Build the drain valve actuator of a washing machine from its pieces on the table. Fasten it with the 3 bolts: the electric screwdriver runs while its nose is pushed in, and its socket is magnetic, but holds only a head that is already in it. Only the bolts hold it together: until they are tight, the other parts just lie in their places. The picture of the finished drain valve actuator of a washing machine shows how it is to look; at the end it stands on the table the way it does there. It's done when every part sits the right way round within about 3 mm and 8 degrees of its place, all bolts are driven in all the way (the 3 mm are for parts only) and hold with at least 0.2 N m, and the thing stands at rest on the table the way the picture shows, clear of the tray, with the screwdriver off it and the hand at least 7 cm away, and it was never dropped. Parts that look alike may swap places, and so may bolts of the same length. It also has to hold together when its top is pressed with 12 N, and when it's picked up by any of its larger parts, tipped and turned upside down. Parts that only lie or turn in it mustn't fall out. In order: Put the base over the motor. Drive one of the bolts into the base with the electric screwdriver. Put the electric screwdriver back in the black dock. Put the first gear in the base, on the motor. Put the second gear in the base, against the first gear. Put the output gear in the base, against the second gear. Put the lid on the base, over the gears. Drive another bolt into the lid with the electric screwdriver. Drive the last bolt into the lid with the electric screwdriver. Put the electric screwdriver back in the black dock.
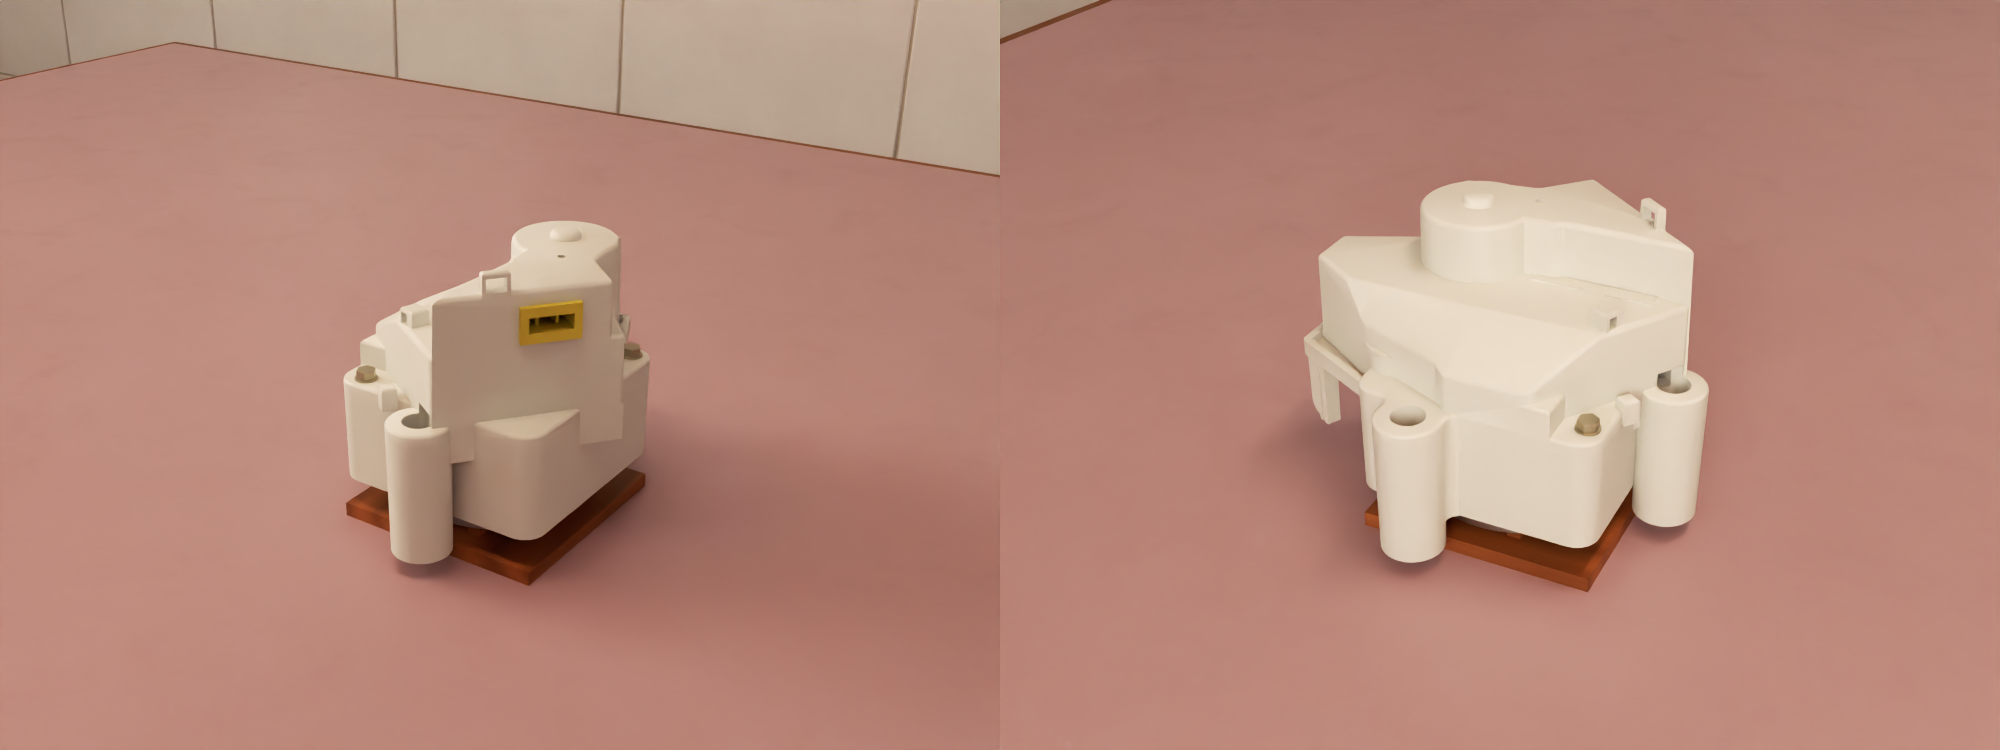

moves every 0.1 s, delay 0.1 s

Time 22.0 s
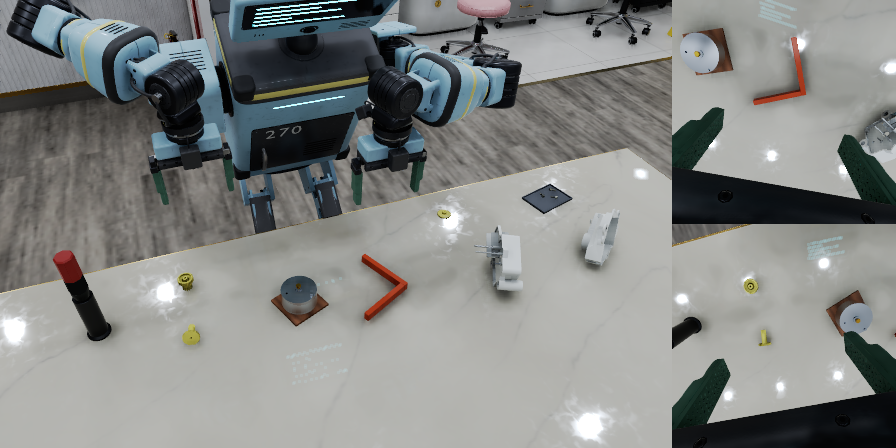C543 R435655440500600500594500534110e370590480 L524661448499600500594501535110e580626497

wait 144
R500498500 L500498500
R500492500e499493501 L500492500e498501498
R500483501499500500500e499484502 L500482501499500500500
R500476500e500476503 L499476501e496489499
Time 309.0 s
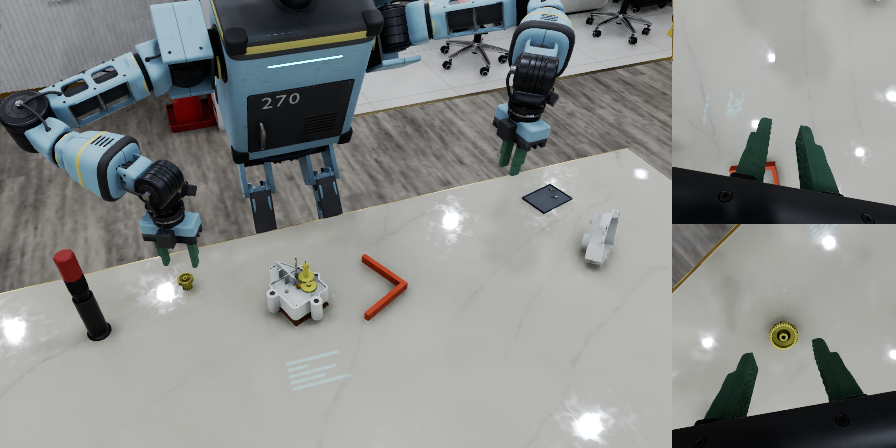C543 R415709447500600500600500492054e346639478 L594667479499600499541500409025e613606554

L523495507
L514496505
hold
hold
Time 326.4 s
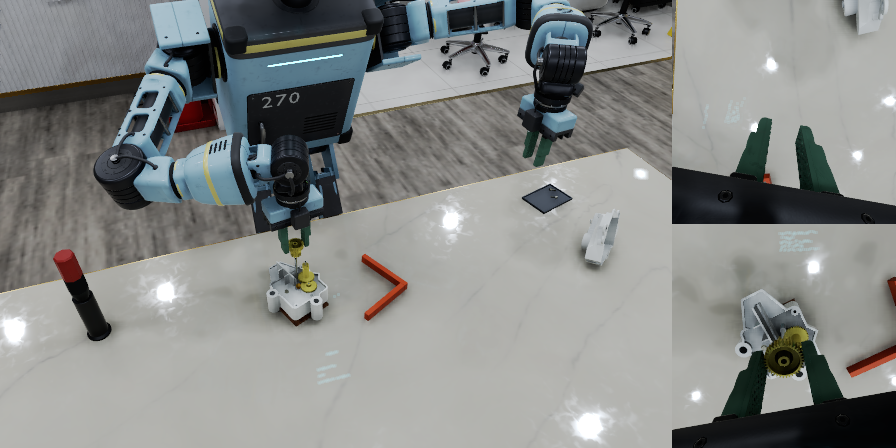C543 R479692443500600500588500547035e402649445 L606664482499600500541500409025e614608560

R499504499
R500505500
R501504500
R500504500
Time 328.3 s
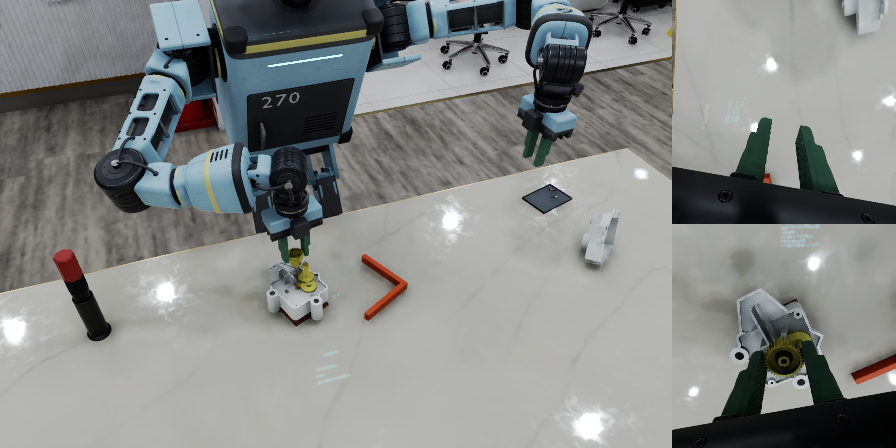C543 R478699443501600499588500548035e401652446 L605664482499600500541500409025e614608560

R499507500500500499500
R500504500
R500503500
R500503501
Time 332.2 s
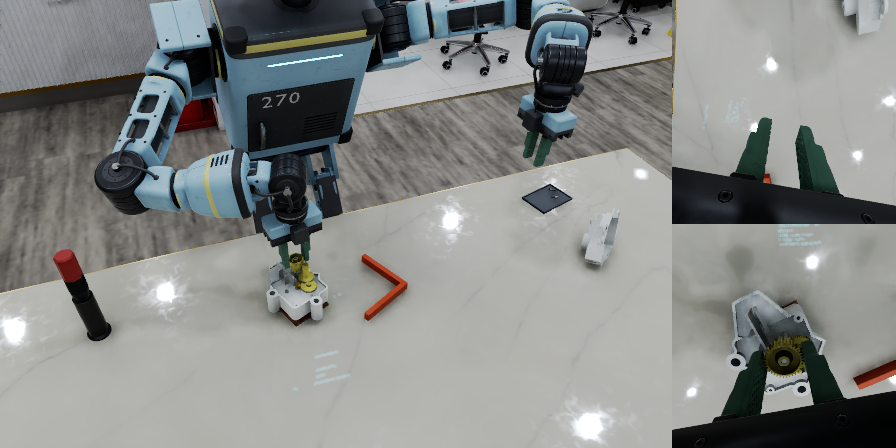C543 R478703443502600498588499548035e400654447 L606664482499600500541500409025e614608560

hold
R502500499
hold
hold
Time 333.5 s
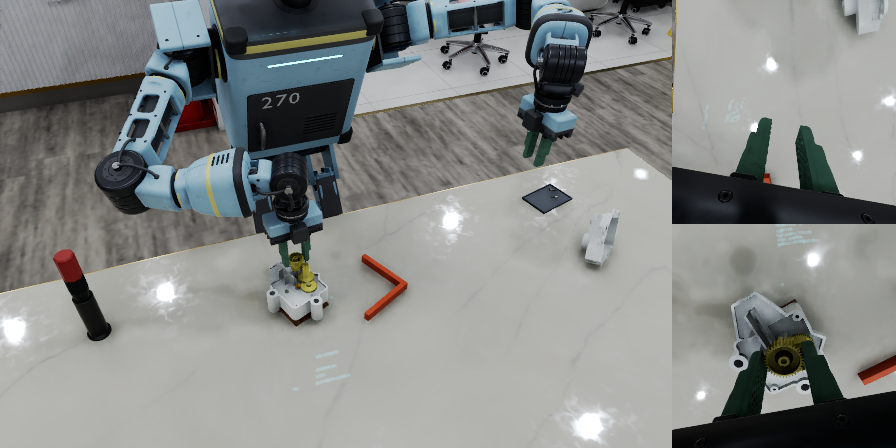C543 R478702443501600498590500543035e401653446 L606664482499600500541500409025e614608560

R499501501500498500500
R499501501500497500500
hold
R499501500500498500500
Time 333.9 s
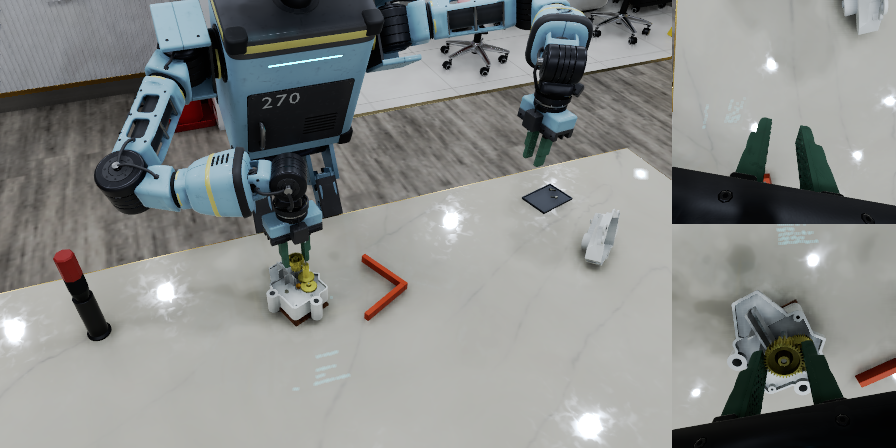C543 R478702443501600497589500546035e401653446 L606664482499600500541500409025e614608560

R499501500500498500500
R499501500500498500500
R499501501500498500500
R499501501500498501500
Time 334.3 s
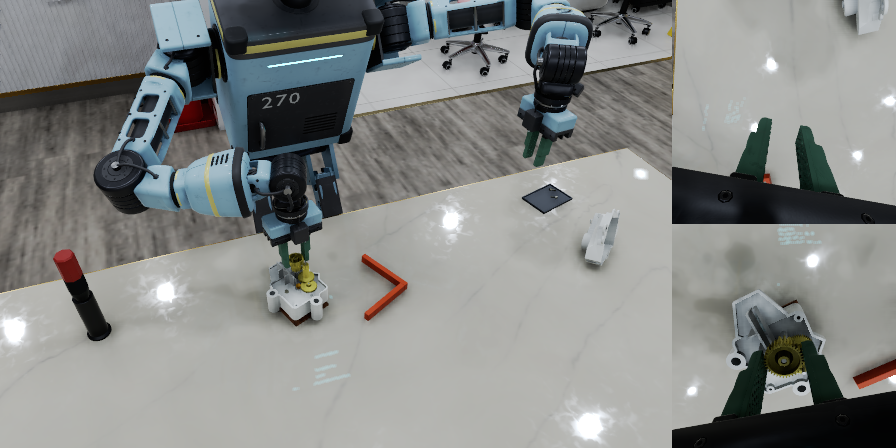C543 R478703443502600498587500549035e400653447 L606664482499600500541500409025e614608560

R499501500501498501500
R500501500501498500500
R500501500500498500500
R500501500500498500500
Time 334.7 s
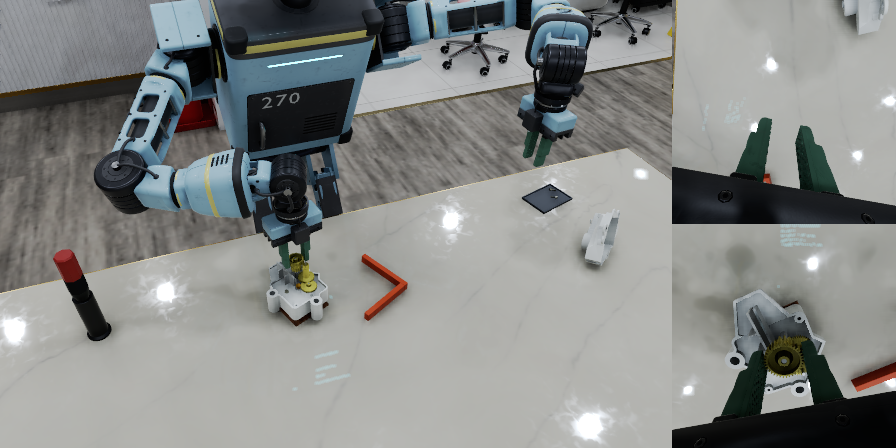C543 R478703443502600498586500551035e401653446 L605664482499600500541500409025e614608560

R500501500500498500500
R500502500500502500500
R500502500500505500500
R500502500500504501500
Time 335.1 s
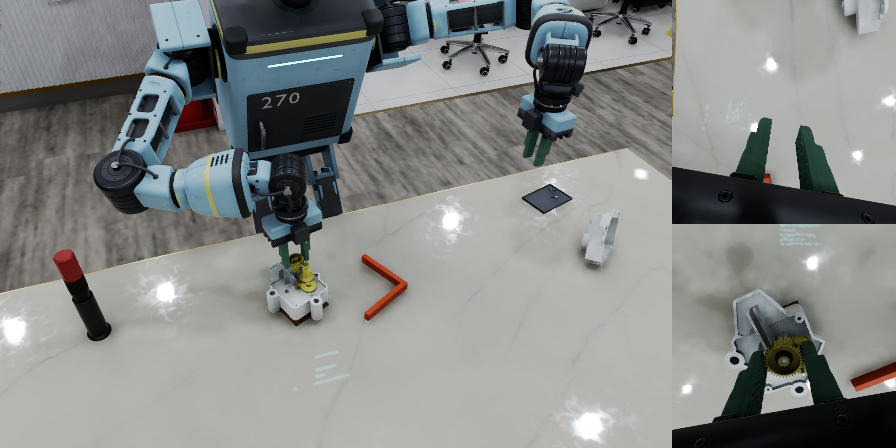C543 R478703443502600498586499551035e400653447 L605664482499600499541500409025e614608560

R500502500500502501500
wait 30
R500501500
R500499500
R500497499
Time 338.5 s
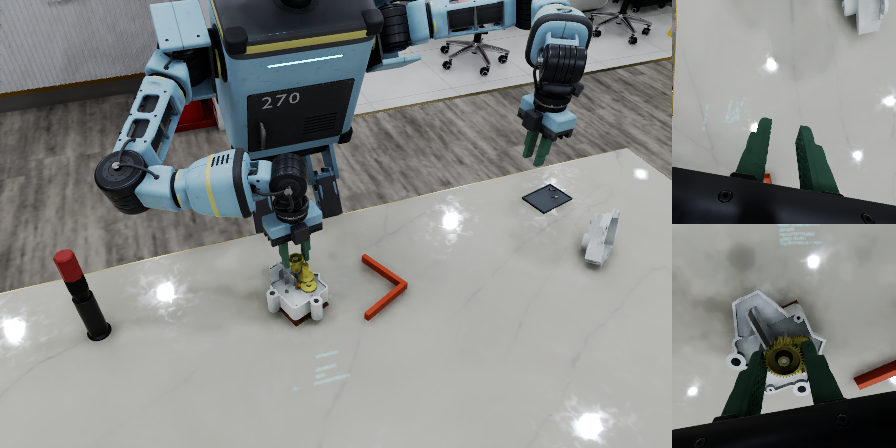C543 R478703443501600498588500548035e401653447 L606664482499600500541500409025e614608560

R500496499
hold
hold
R500499499500495500500
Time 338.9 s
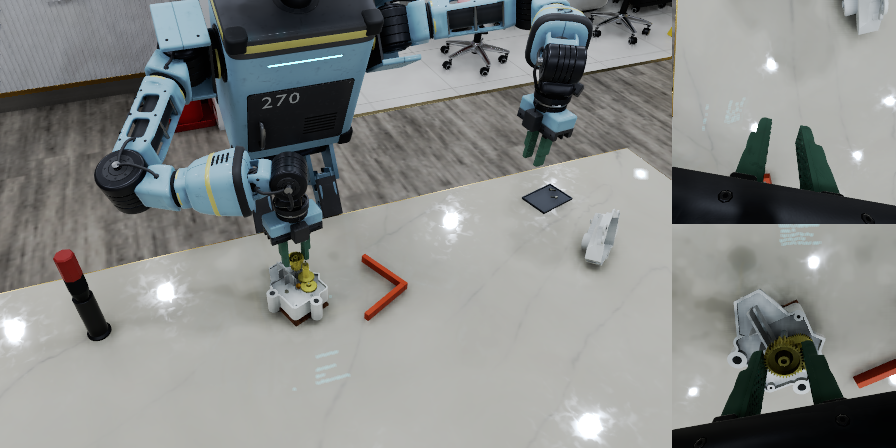C543 R478702443501600498588500548035e401653446 L605664482499600499541500409025e614608560

R500499499500488500500
R500500499499479500500
R500500499499470501500
R500500500500471501500
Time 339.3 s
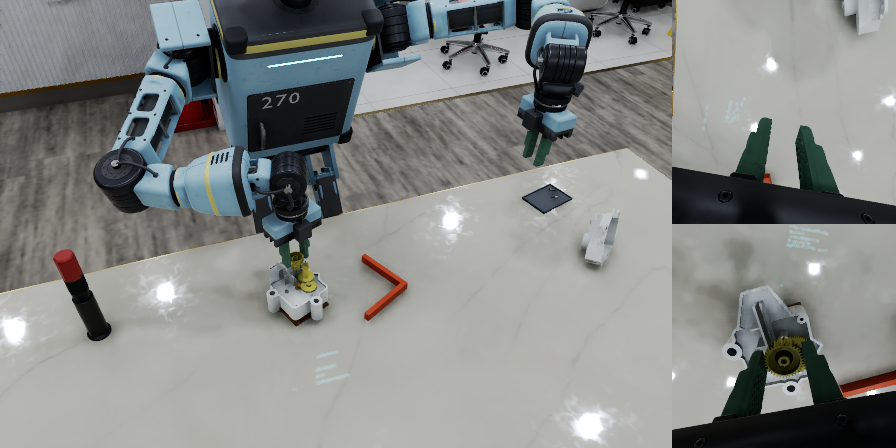C543 R478701443501600498574500568035e401652446 L605664482499600499541500409025e614608560

R501500500500478501500
R500500500500487500500e500495498
hold
hold
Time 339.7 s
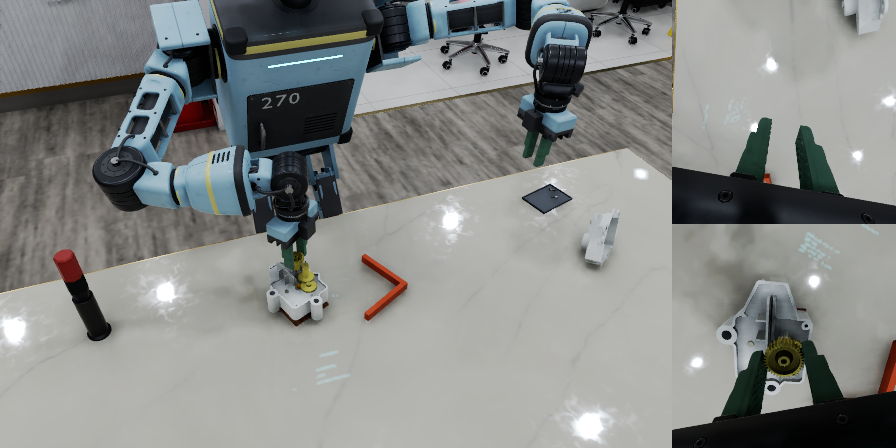C543 R478701443501600499552501586035e401650445 L605664482499600500541500409025e614608560

hold
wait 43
R500501500499500499500
R500502501
R499502501
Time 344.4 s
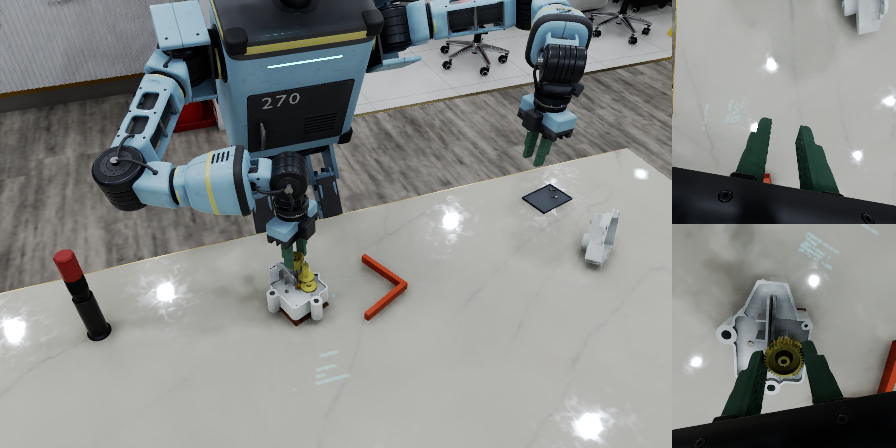C543 R478702443501600498552501586035e401650445 L606664482499600500541500409025e614608560

R499502501
R499503501
R499503501500500500500
R499503501
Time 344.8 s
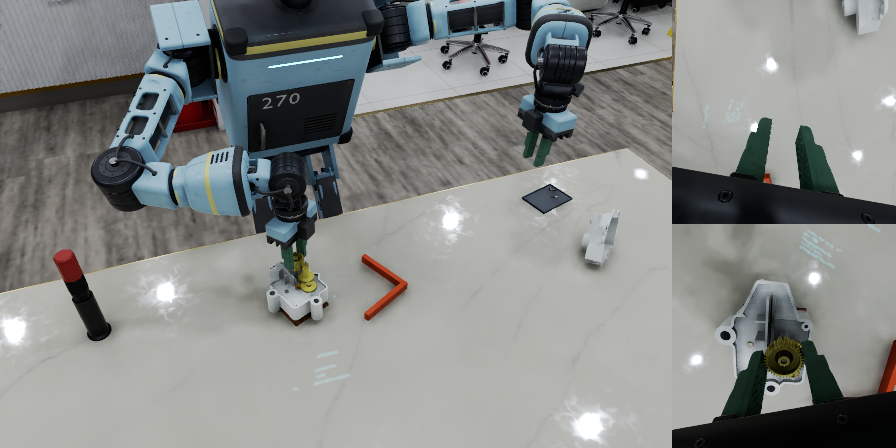C543 R478702443502600497552501585035e400651446 L606664482499600500541500409025e614608560

R499503501
hold
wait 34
R500502501
R500501500
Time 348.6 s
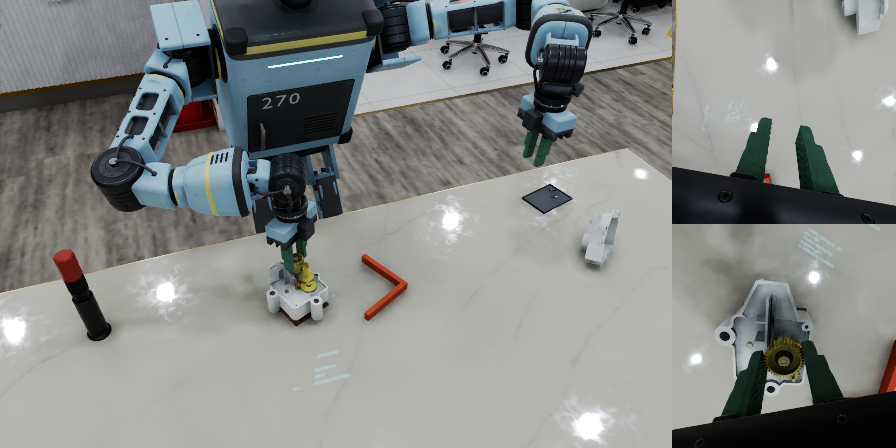C543 R478703443502600497552501585035e400651446 L606664482499600500541500409025e614608560

R501500500
hold
R502501500
hold
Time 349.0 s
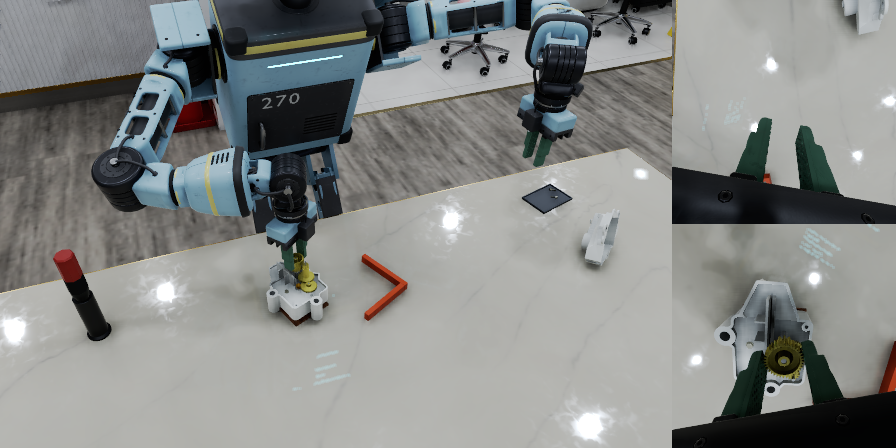C543 R478703443502600497552501585035e400651446 L605664482499600500541500409025e614608560

R501499500
R501497500
R500497500500503499500
R499498500500506499500
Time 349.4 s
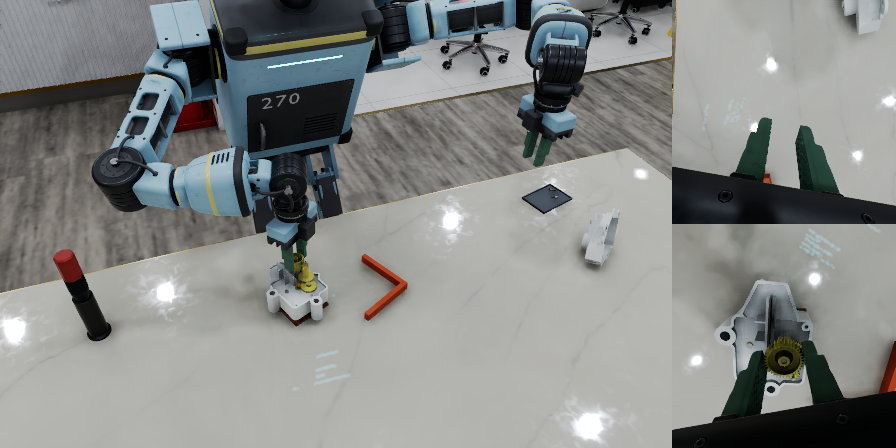C543 R478702443501600498552501585035e401651446 L605664482499600500541500409025e614608560

R499500500500505500500
R499502500
R499503500500499500500
R499503500
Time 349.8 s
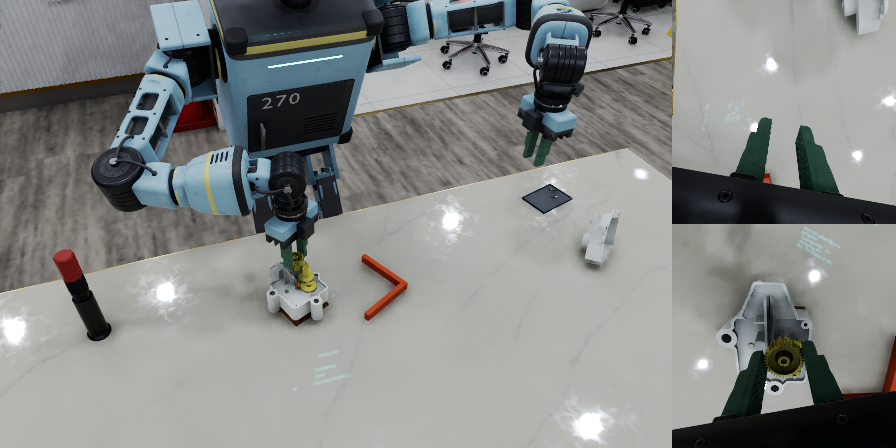C543 R478702443502600497557501582035e400651446 L606664482499600499541500409025e614608560

R499502500500498500500
hold
R499501500500498501500
R499501500500498500500
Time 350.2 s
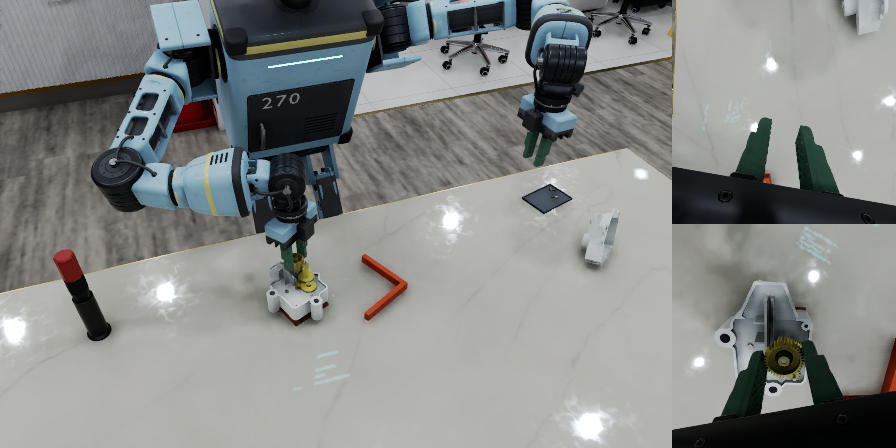C543 R478703443502600497555501584035e400651446 L606664482499600500541500409025e614608560

R499501500500498500500
R499501501500498500500
R499501501500498501500
R499501501500498501500
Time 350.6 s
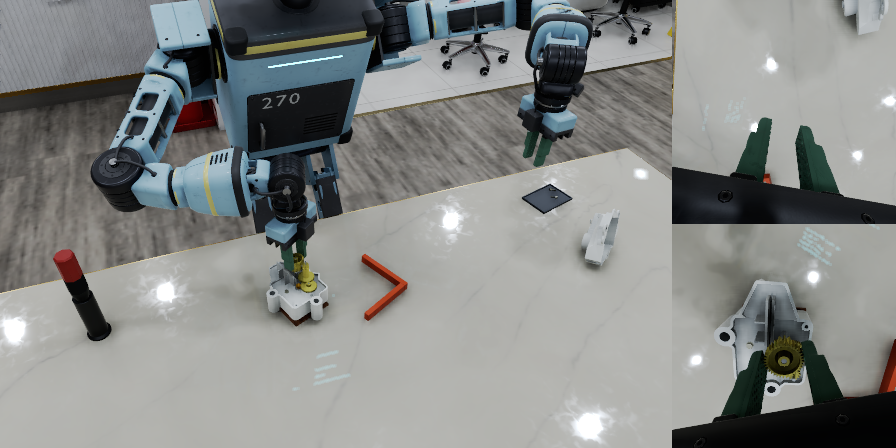C543 R478703443503600497552501585035e400651446 L606664482499600500541500409025e614608560

R500501501501498500500
R500501501501498500500
R500501501500497500500
R499501501
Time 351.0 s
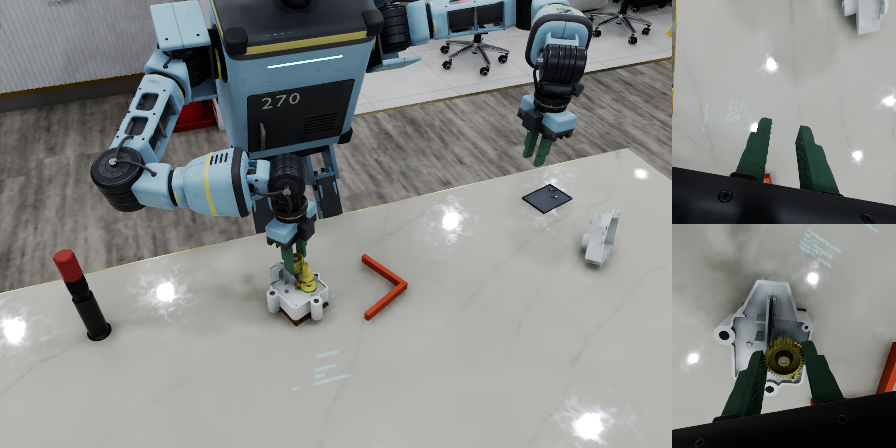C543 R478703443503600498550501587035e400651446 L605664482499600500541500409025e614608560

R499501501500498501500
hold
R499502501501501500500
R499503501501505500500
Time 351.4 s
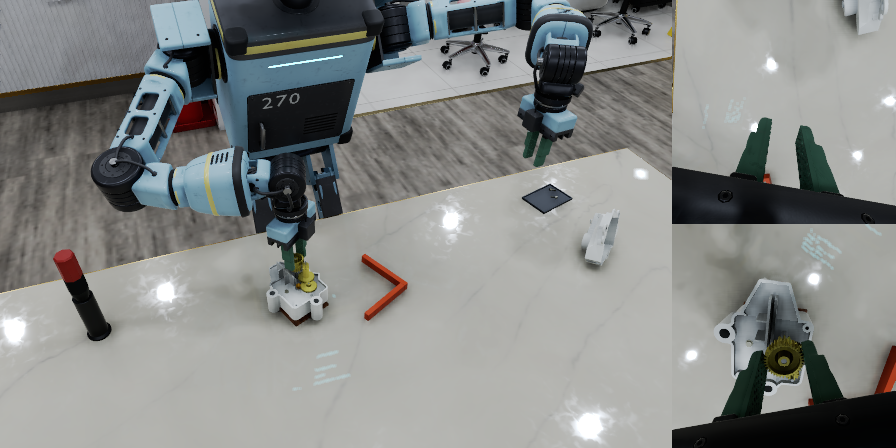C543 R478703443502600497548501588035e400651446 L606664482499600500541500409025e614608560

hold
R499503501500502501500
hold
hold
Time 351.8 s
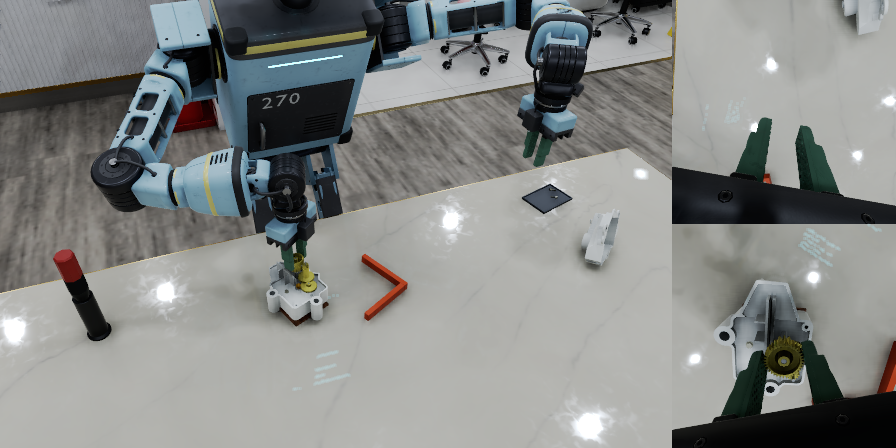C543 R478703443503600497552501586035e400651446 L606664482499600500541500409025e614608560

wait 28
R499502501
R500500500
R500499500
R500497500
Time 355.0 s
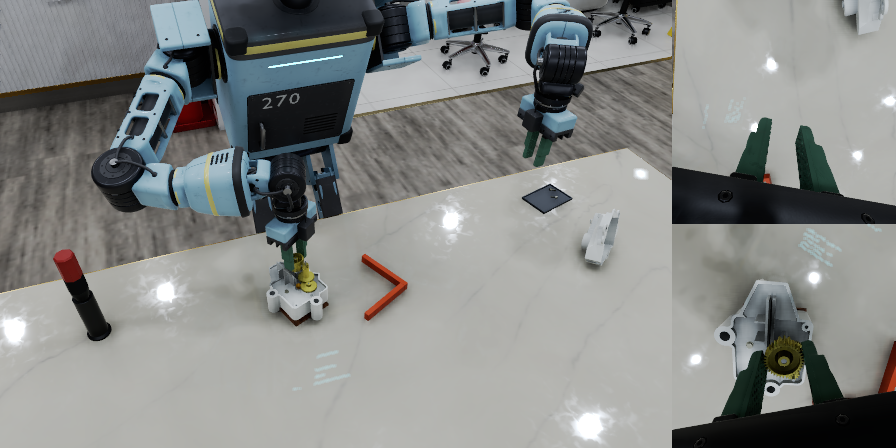C543 R478703443502600497552501586035e400651446 L606664482499600500541500409025e614608560

R500496500
hold
R500500500500495500500
R501500500501486501500
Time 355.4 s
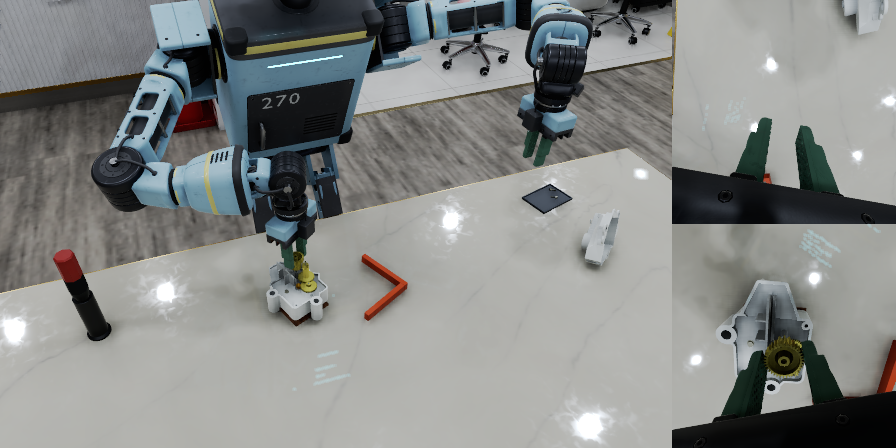C543 R478702443502600497551501586035e400651446 L606664482499600499541500409025e614608560

R501500500501484501500
hold
R500500500
hold
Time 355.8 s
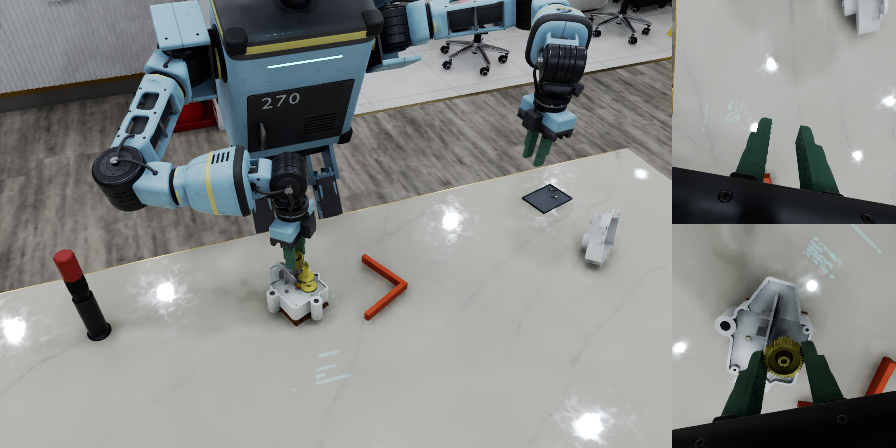C543 R478702443501600499537501593035e401650445 L605664482499600500541500409025e614608560

hold
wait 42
R500500500500499499500
R499501500499499498500
R499502501
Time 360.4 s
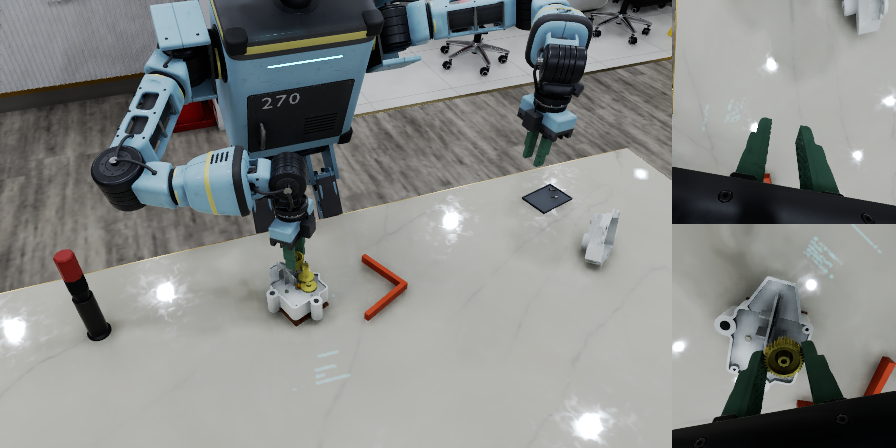C543 R478702443502600498536501593035e400650445 L606664482499600500541500409025e614608560

hold
R500503501501500500500
R500504501
R500503501
